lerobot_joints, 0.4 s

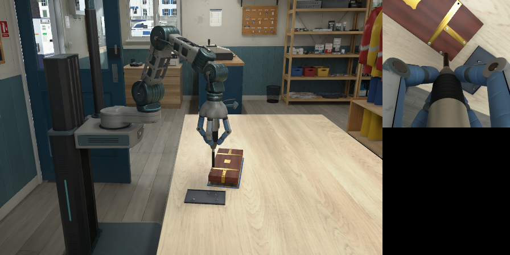R joints 9 30 19 103 6 59 64, 501 -282 945, -5 -4 -100, -32 -95 5, 23, tips 0 -26 155, 28 0 156, 0 16 156, -15 0 156. Torso joints 578. Base. Camera 430 -1495 1374, -1 95 -30, 100 1 -1
{"j1.pos": 9.4, "j2.pos": 29.8, "j3.pos": 18.6, "j4.pos": 103.4, "j5.pos": 6.4, "j6.pos": 58.6, "j7.pos": 64.1, "grip.pos": 15, "thumb_x.pos": 0.0, "thumb_y.pos": -26.2, "thumb_z.pos": 155.1, "index_x.pos": 27.7, "index_y.pos": 0.0, "index_z.pos": 155.8, "middle_x.pos": 0.0, "middle_y.pos": 16.1, "middle_z.pos": 156.1, "ring_x.pos": -14.9, "ring_y.pos": 0.0, "ring_z.pos": 156.1, "t1.pos": 578.3, "forward.pos": 0.0, "left.pos": 0.0, "turn_left.pos": 0.0}

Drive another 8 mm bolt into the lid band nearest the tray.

{"j1.pos": 11.4, "j2.pos": 33.0, "j3.pos": 27.2, "j4.pos": 91.4, "j5.pos": 5.9, "j6.pos": 63.1, "j7.pos": 91.3, "grip.pos": 5, "thumb_x.pos": -1.0, "thumb_y.pos": -0.2, "thumb_z.pos": 141.2, "index_x.pos": -11.3, "index_y.pos": -10.0, "index_z.pos": 130.8, "middle_x.pos": -6.0, "middle_y.pos": -14.8, "middle_z.pos": 134.1, "ring_x.pos": 22.1, "ring_y.pos": -10.0, "ring_z.pos": 128.0, "t1.pos": 578.4, "forward.pos": 0.0, "left.pos": 0.0, "turn_left.pos": 0.0}
